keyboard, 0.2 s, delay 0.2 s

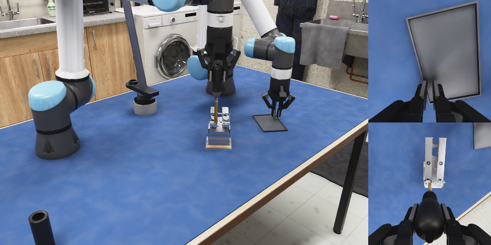R 101 318 1002, -1 100 5, 100 1 -6, 35. L 369 556 1237, 0 100 0, -99 0 11, 10. Camera 592, -1 44 90, 100 1 0

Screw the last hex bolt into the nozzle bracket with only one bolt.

R> x35 L> r1 x1
